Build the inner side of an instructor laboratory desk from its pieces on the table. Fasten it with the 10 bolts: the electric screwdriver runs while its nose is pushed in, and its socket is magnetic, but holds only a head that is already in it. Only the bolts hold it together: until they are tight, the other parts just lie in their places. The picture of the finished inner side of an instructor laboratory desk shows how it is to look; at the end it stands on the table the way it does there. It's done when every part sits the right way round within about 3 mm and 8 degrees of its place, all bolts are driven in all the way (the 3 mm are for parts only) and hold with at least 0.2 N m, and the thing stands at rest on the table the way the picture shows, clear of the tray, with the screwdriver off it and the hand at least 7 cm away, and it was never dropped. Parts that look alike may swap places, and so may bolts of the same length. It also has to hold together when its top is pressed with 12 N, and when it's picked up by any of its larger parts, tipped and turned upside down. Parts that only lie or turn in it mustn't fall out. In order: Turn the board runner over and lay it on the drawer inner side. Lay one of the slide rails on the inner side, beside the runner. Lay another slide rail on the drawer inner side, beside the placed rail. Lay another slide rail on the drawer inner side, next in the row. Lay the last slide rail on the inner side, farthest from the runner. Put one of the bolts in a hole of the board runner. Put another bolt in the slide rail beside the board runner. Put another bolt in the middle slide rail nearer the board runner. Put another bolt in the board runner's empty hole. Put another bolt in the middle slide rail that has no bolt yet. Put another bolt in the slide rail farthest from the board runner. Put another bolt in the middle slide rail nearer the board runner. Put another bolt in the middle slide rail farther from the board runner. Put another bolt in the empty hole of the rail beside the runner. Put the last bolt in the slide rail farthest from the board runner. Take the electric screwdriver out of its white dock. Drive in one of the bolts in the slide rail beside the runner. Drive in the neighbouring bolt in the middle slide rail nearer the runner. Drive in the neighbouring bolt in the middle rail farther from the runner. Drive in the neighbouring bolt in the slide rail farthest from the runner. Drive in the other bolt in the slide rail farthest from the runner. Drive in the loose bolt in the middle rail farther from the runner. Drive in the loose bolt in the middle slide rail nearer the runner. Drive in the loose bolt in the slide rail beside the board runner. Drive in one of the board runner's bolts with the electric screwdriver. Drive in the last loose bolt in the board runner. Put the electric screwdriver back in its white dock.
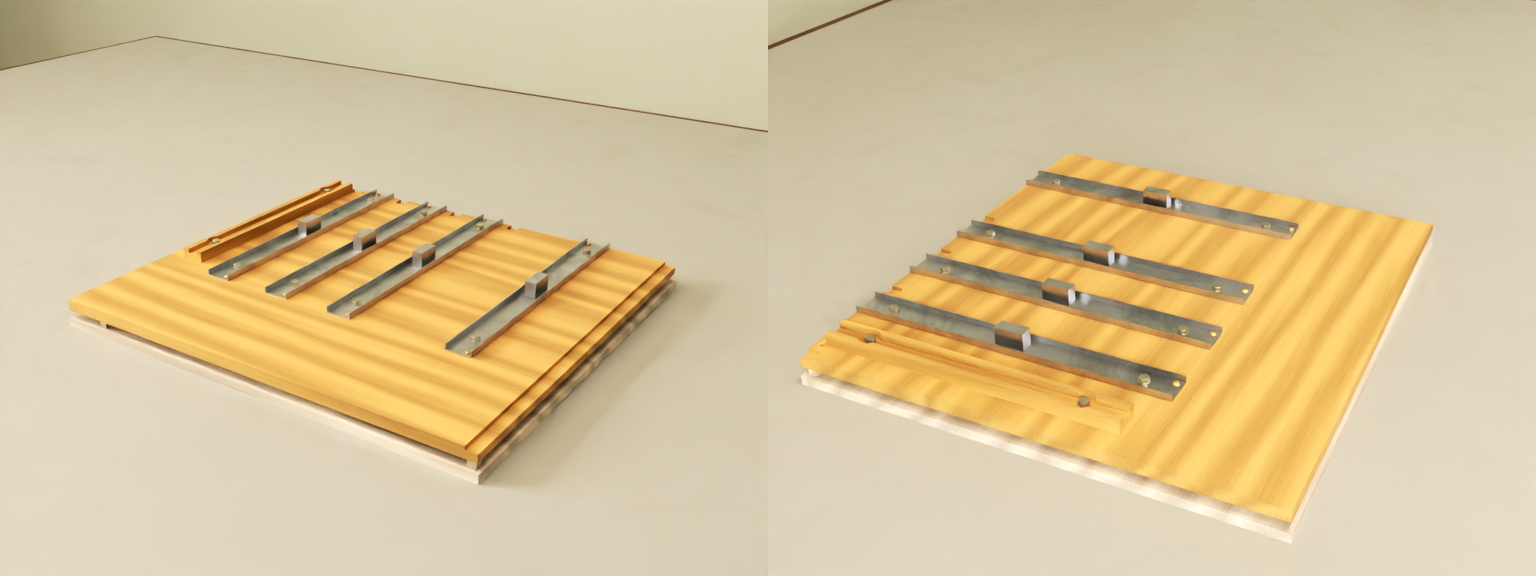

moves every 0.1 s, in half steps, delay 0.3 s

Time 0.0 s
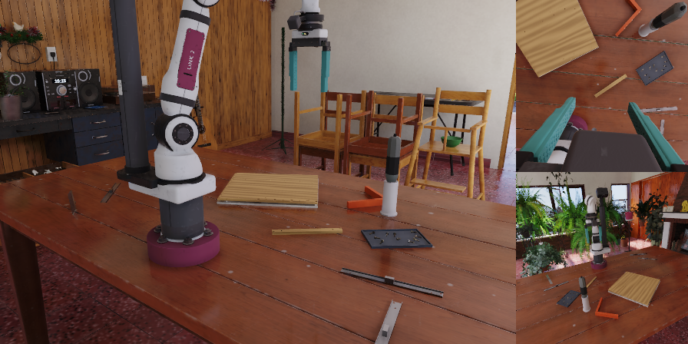C517 R533533518500600500578500438080

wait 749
R502502500
R505518495496506502500
R511536489493512507500
R514558482487520512500
R517576478484526514460
R523588473484530516460
R527592470484532518460
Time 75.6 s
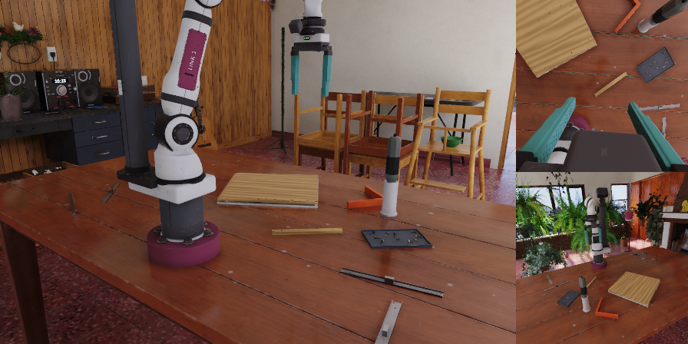C517 R534537517497600497576500435080

R525594471484532520461
R523596475485532522500
R523596477487532522500
R525596477489532522500
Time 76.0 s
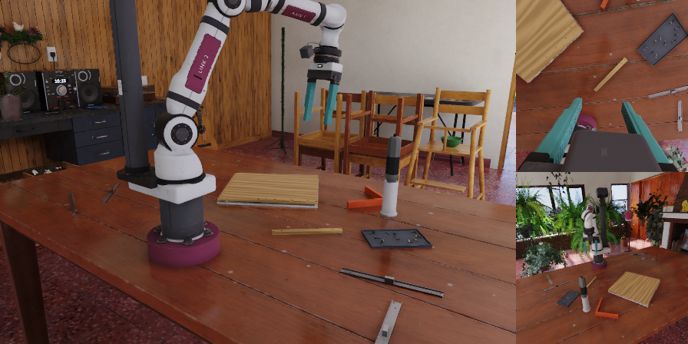C517 R538555512483598488560500420053

R527594476491532521500
R527594476493532521500
R528594478493532523500
R528594480495532523500
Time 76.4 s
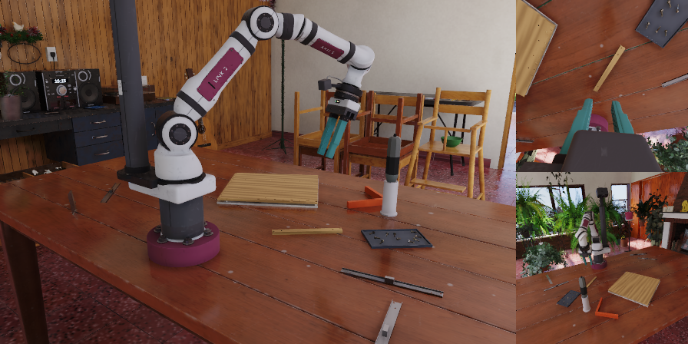C517 R543575506463591484539500408028

R524588483497528521500
R518578486498524516500
R511560491499514510500
R505542495501506504500
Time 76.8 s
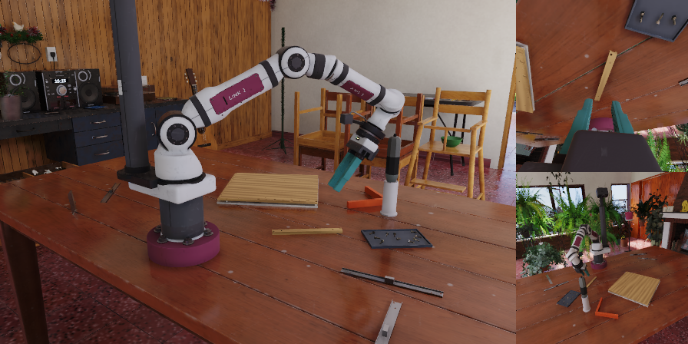C517 R549595502443582490516499401028

R504520498
R504506499
hold
hold
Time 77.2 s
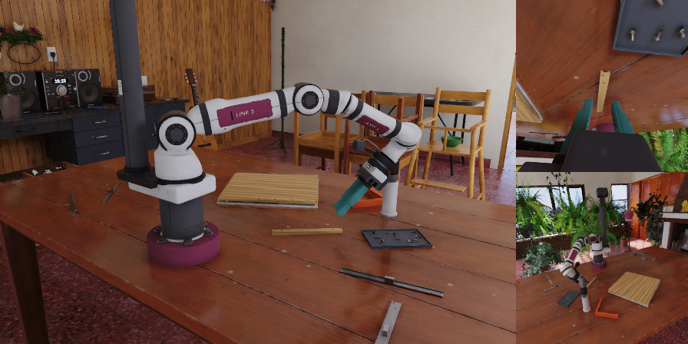C517 R551609499435576497504499400028

hold
hold
hold
hold
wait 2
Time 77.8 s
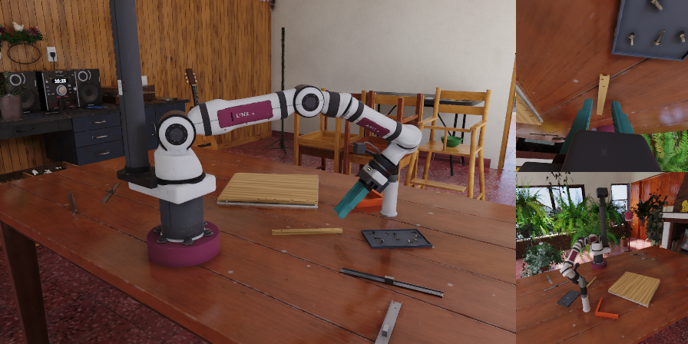C517 R551610499435576497504499400028

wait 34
R500510498
R500530498
R502540500
R502538500
R502530500
R502526500
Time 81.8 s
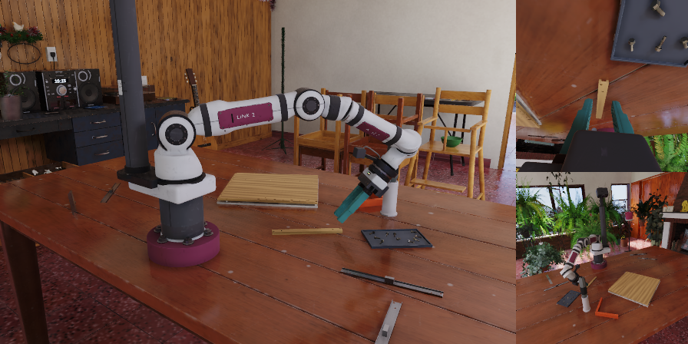C517 R551614499435576497504499400028

R502518500
R502508500
hold
hold
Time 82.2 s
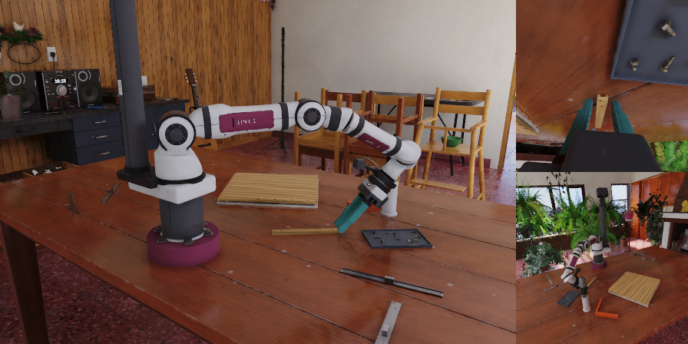C517 R552620499435576497504499400028

R500500500500500498497
hold
hold
R500498500500500502497
hold
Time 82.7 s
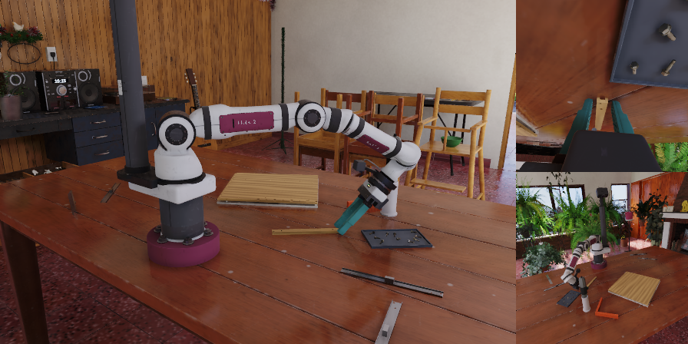C517 R552621499436577497504499400028

R500500500500500500497
hold
R500500500500500500497
hold
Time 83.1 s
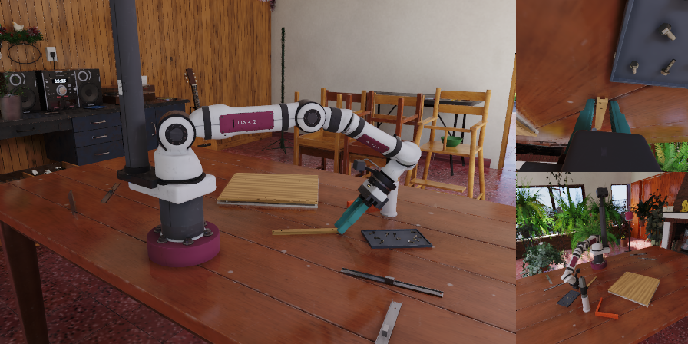C517 R552620499435576497504499400022

R500500500500500500497
hold
hold
hold
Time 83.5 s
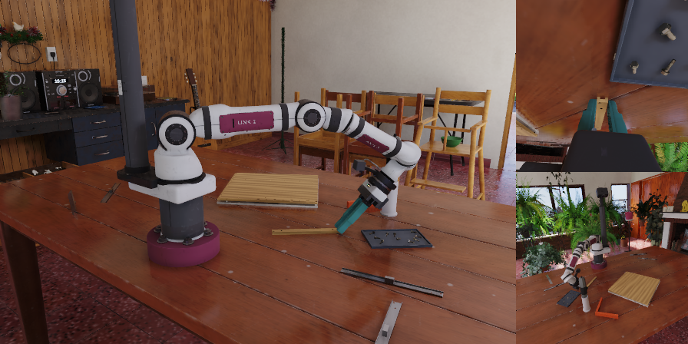C517 R552620499435576497504499400016

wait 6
R500494500
R500476500500500498500
R498458500501502492500
R496448501502506482500
R496444501501512474500
R496442502500514468500
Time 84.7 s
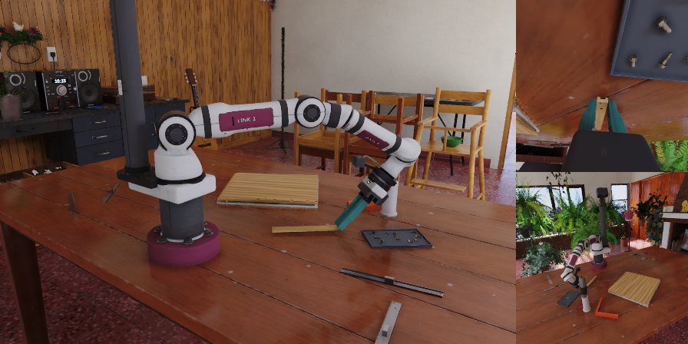C517 R552617499437577497504499400016

R496440502498514466500
R494442501497514464500
R492444501497516464500
R490446501495516464500
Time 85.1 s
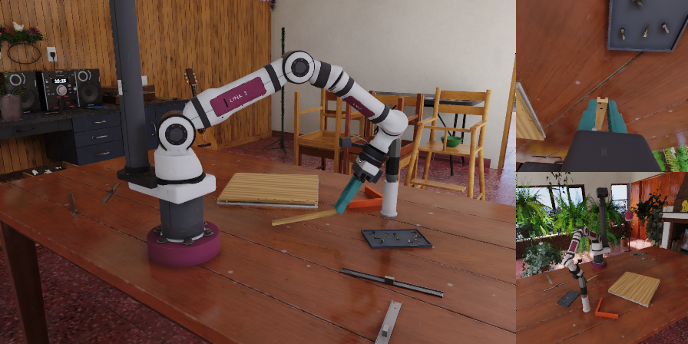C517 R551606499454589502496500400016

R492448501494514467500
R494454501494514467500
R494462501492514467500
R492466501492514467500
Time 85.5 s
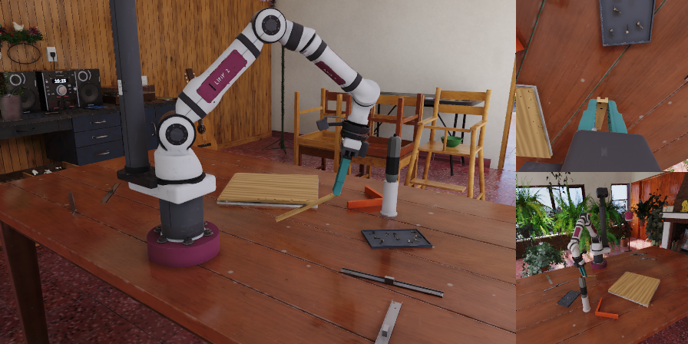C517 R549594499480598503484500401016

R494468501492514467500
R496468502490514465500
R496470502488514467500
R494470501488514467500
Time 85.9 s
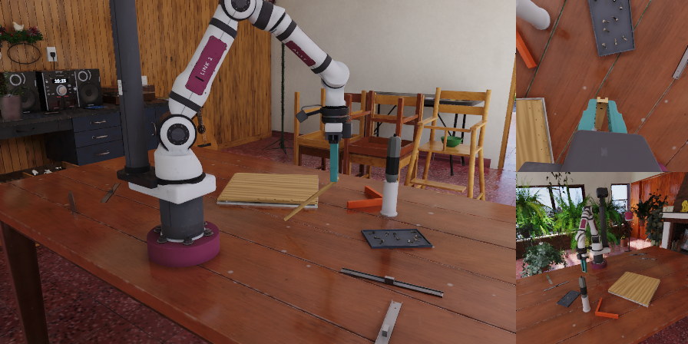C517 R548586500506600498474500403016

R494474501488514467500
R496482501486514468500
R498488500486514468500
R496490501484514468500
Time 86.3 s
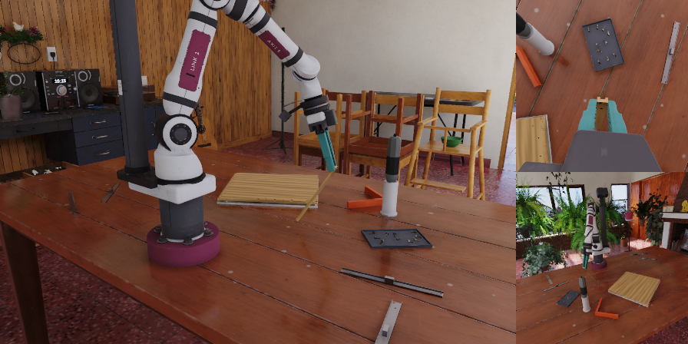C517 R547579500531594488465500407016

R496488501484514468500
R496488499484512466500
R496492499484512466500
R496496499482512468500
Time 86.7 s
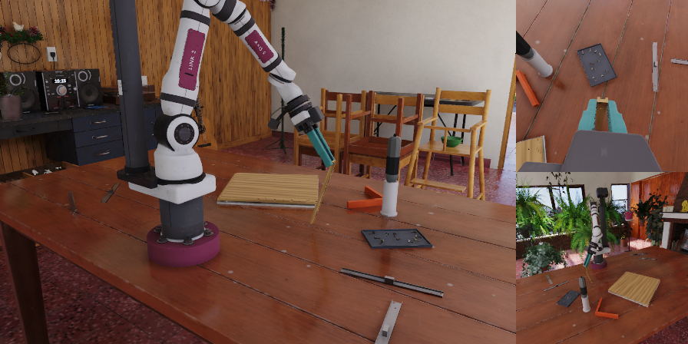C517 R546576500550582474455499411016

R498502498480512468500
R500510498480510468500
R500516500480508468500
R498518500480508468500
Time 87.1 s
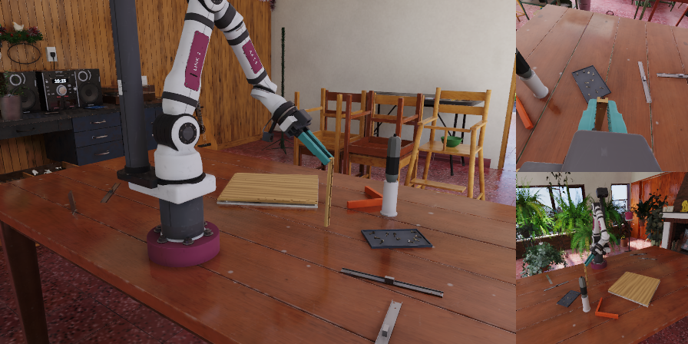C517 R545575500566564459448499415016

R492520503482510472500
R483522508488508483500
R472526518498504500500
R459534529512502517500
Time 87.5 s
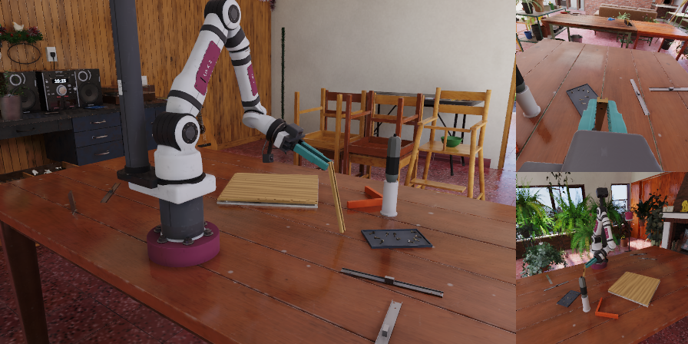C517 R545578500574543448443500418016

R452540534522500528500
R454542534524500533500
R460540531525500535500
R463540529527500535500
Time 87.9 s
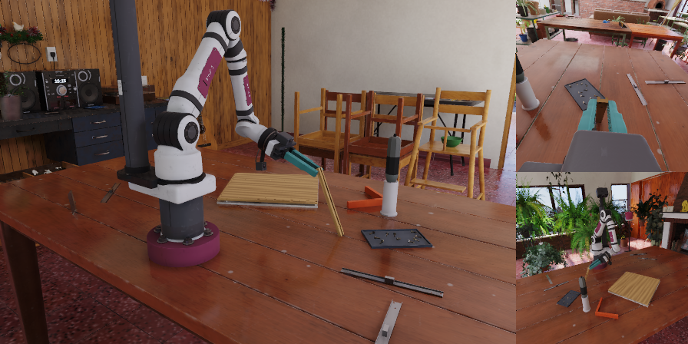C517 R539583504573539444439500421016

R467540526526500533500
R471542524526500533500
R472542522527500535500
R472544520527500535500
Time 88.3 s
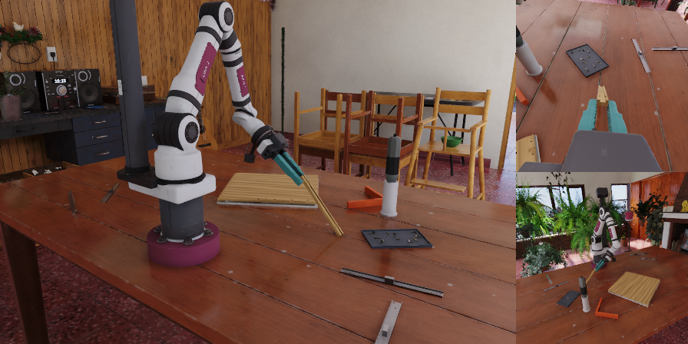C517 R529593511560566455439500421016

R474546519527500535500
R478550519526500533500
R482550518526500533500
R486548514524500531500
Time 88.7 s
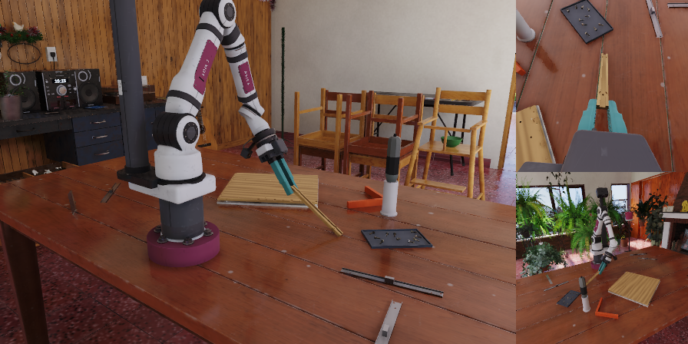C517 R523602516542585468439500421016

R489544509524500529500
R493542507524500527500
R495540507521500526500
R495538505519500524500
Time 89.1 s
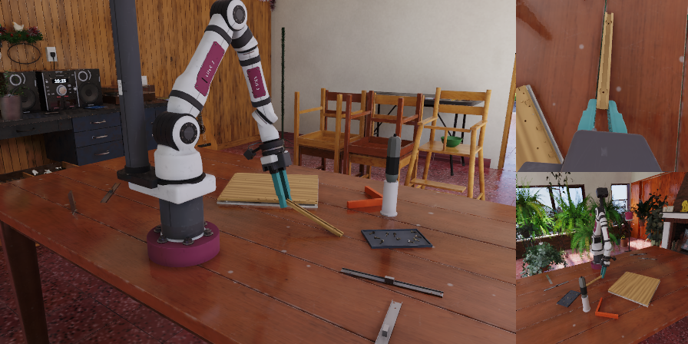C517 R519612519520596483439499421016

R497530504516500518518
R499516504509500509500
hold
hold
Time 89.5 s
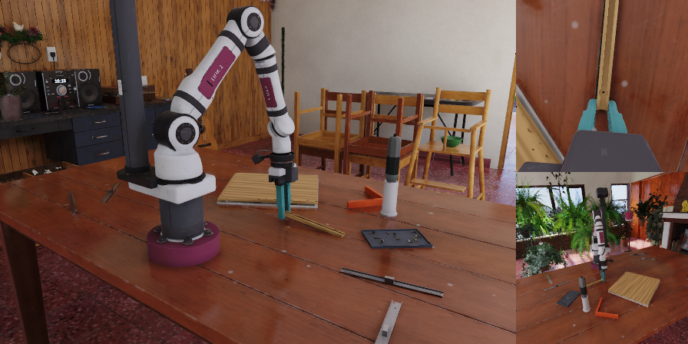C517 R518621520502600497439499421016

R500500500
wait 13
R500496500
R502482500
R507468495
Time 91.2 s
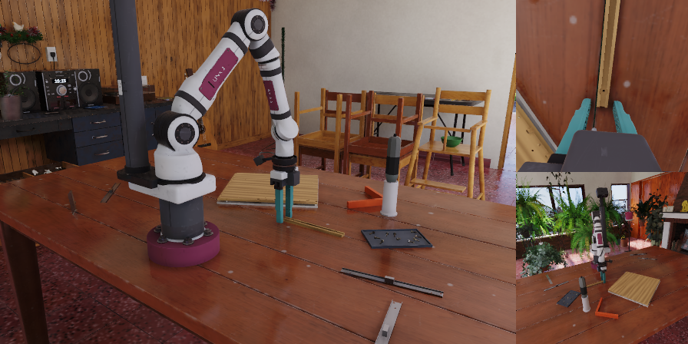C517 R518622520500600500439500421034

R524460483
R540460469
R551466459
R557474455
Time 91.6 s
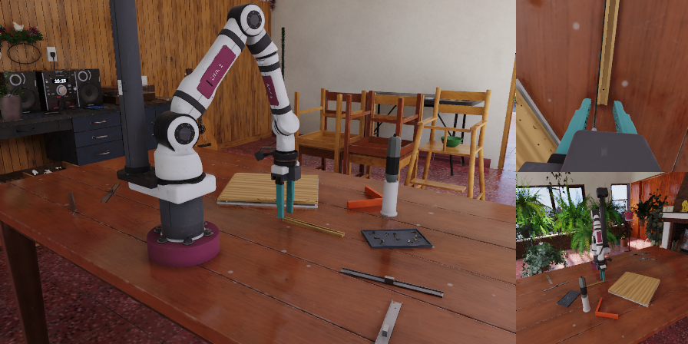C517 R519617519500600500439500421034

R550482461
R535490473
R518496486
hold
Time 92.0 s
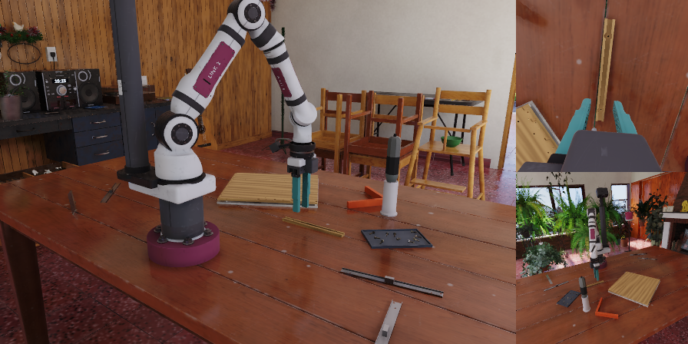C517 R530610511500600501439500421034

hold
hold
hold
hold
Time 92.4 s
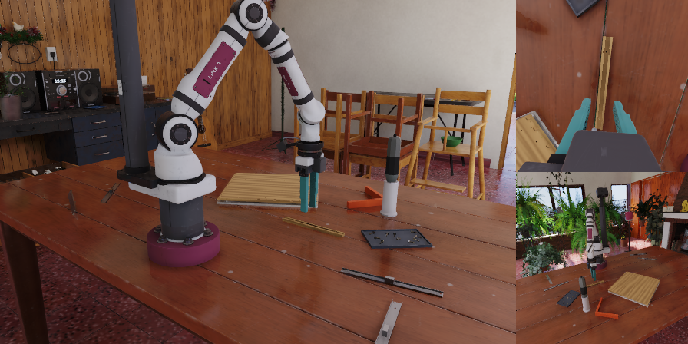C517 R533609508500600500439500421034

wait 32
R502506500
R505518495
R507530493
R509538493
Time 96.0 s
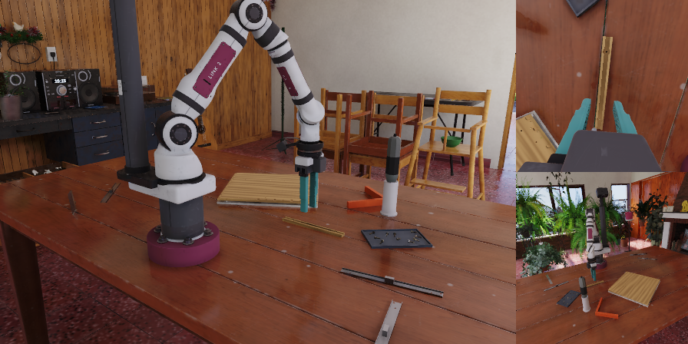C517 R533610508500600500439500421034

R509538493
R507530495
R504522498
R502518500
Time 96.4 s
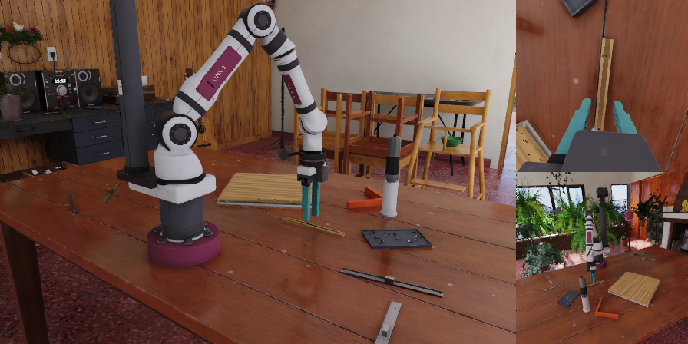C517 R535616507500600500439500421034

R500514500
hold
hold
hold
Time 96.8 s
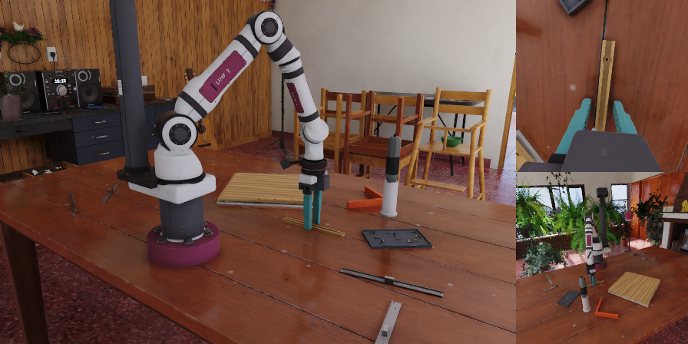C517 R536621506500600500439500421034

R500500500500500500478
hold
hold
hold
hold
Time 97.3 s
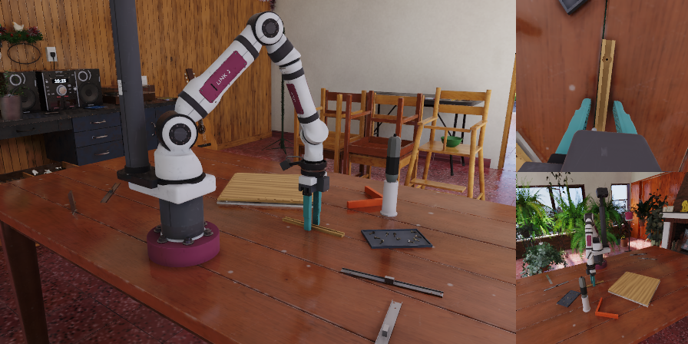C517 R536622506500600500439500421033

hold
R500500500500500500494
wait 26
R500496500
R500482500
R502466504500504500500
R504456518500510502500
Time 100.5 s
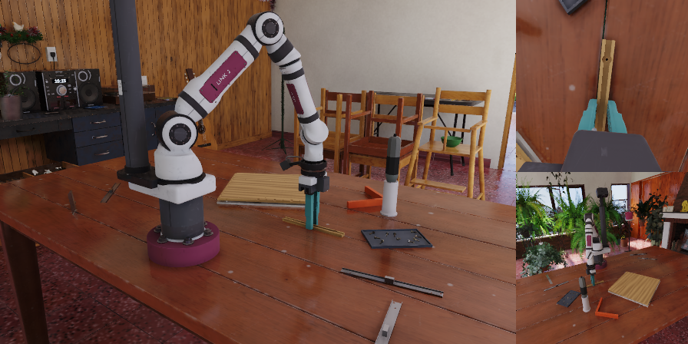C517 R536622506500600500439500421015

R505456538500518502500
R506470566500530500500
R509484590502542500500
R511490601502548500500
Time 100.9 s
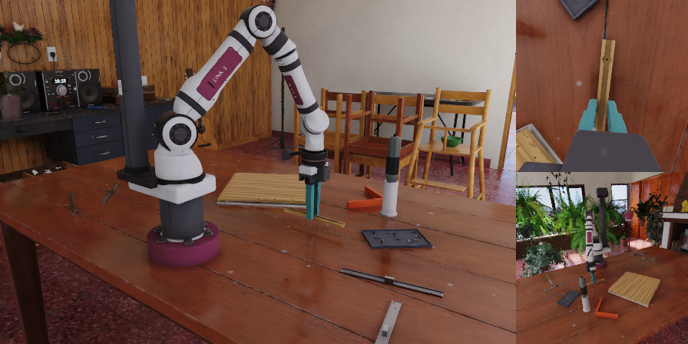C517 R536614509500600500435500424015

R511492605502550500500
R512494607502550500500
R512496609504550499500
R511496605504550498500
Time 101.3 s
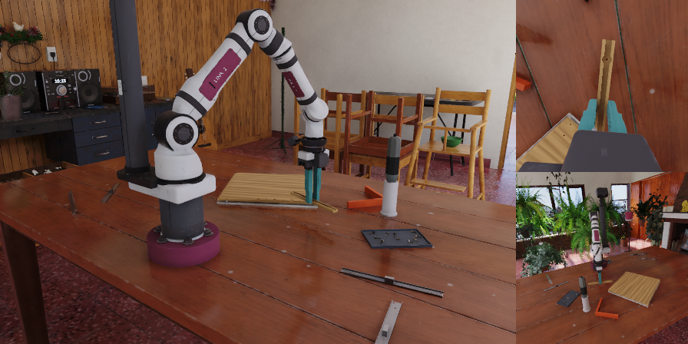C517 R538610528500600499415499448015

R509496602504550498500
R506498598504548499500
R506502592504544499500
R507512568502532500500
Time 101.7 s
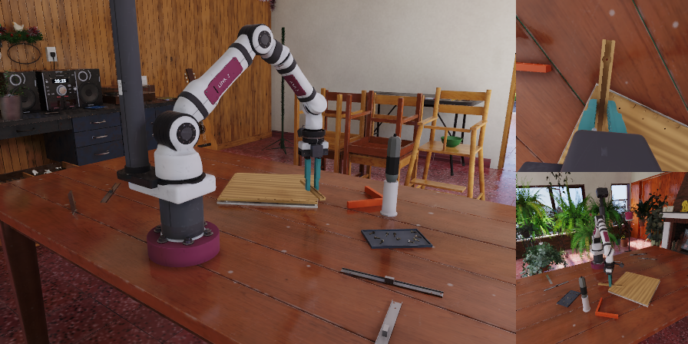C517 R540609550500600499402500483015

R507522543502520500500
R505528524502510498500
R502530512502504498500
R501520504
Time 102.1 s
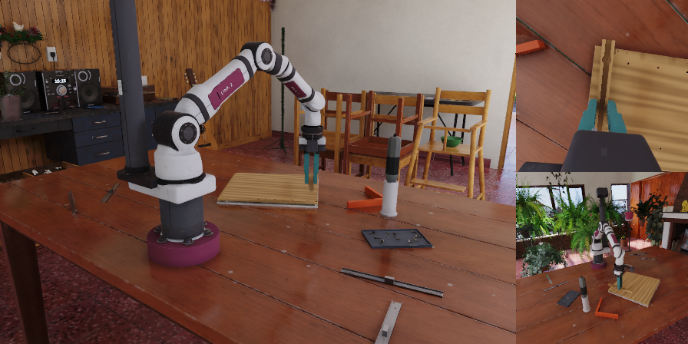C517 R542610567500600499401500510015

hold
hold
hold
hold
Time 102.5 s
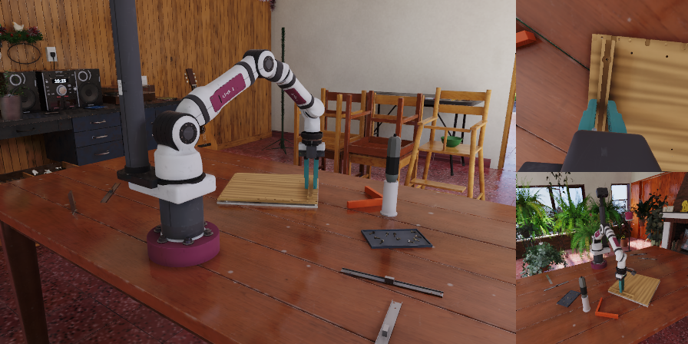C517 R542615569500600500401500514015

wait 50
R500502500
R502504500
R502506500
R500506500
R500506500
R500504500
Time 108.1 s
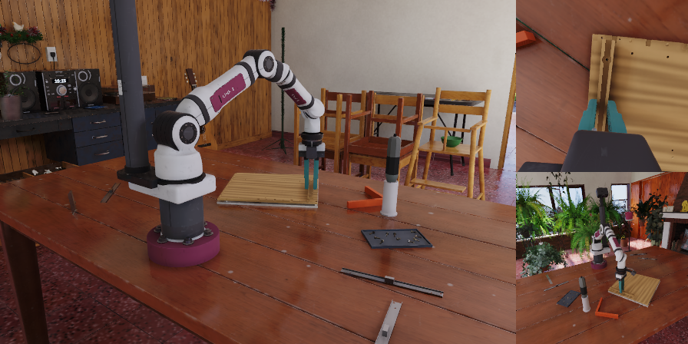C517 R542616569500600500401500514015

R500504500
R500504500500500500515
R500502500500500500510
hold
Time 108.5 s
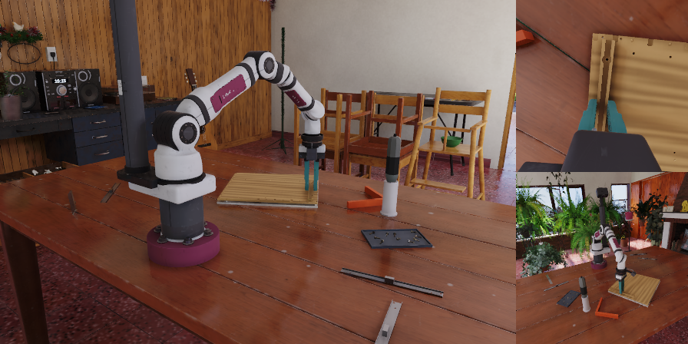C517 R542617569500600500401500514015

hold
hold
hold
hold
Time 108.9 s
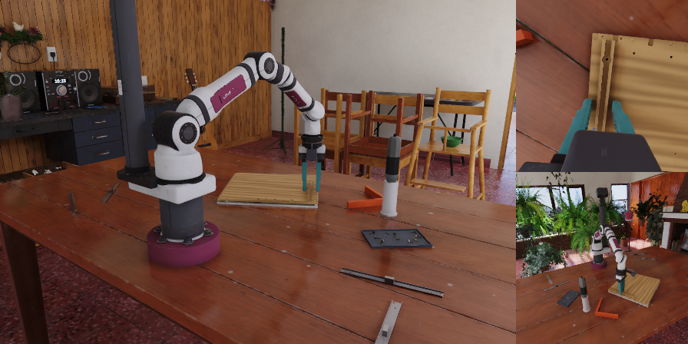C517 R542617569500600500401500514029

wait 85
R496488501
R492472501500496500500
R472466504496486502500
R446470503493472507500
R420480502491460509500
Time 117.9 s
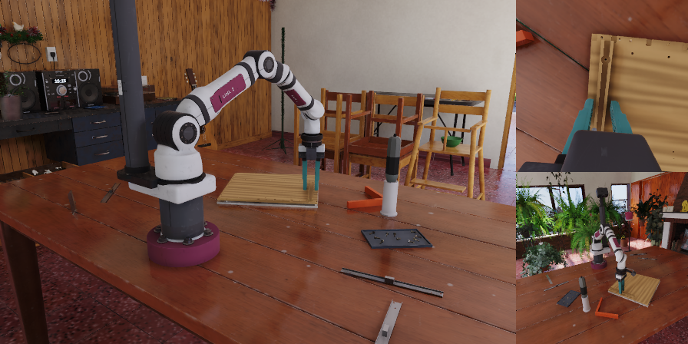C517 R542615569500600500401500513025

R404490502491450509500
R400496503491446511500
R400498503491446511500
R402500504491446511500
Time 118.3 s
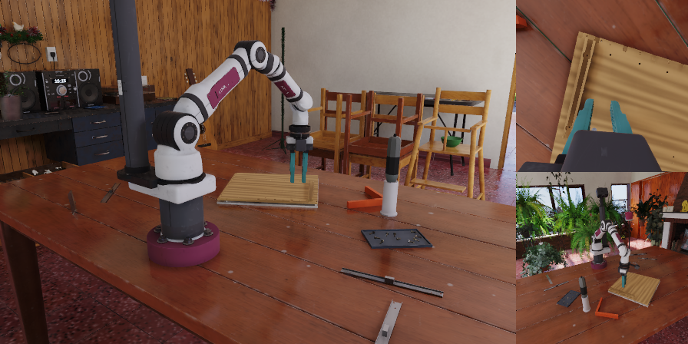C517 R529610570497600495401497490025

R404500504491446511500
R405498502493446511500
R407496500495446511509
R407496500495446511500
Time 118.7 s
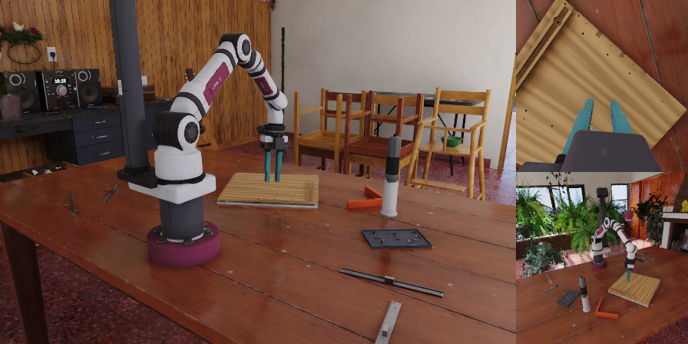C517 R508610570495599487412489453025

R407498502495446511500
R408496504495446511500
R408494506495446511500
R410496505497444508500
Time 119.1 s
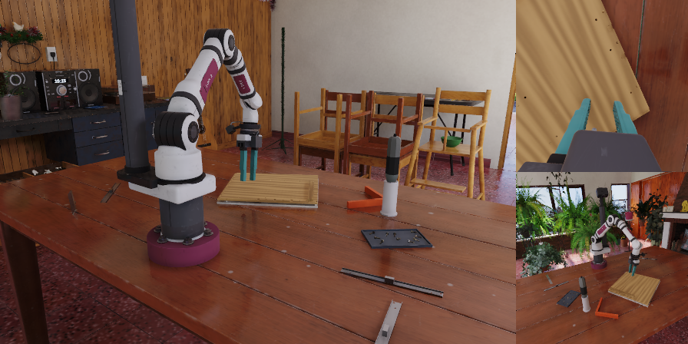C517 R488609571495598481438482423034

R410500505499444508500
R412500505499446510500
R412498505499446510500
R412496507499446510500
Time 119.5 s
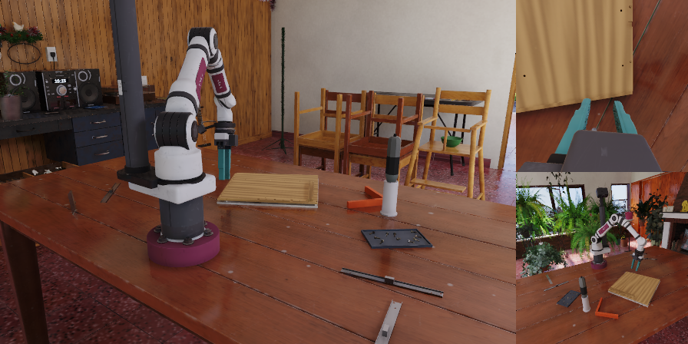C517 R469608572498597477475478406034

R412496507499446510500
R410496507501446510500
R410494507501446510500
R408496506503446510500
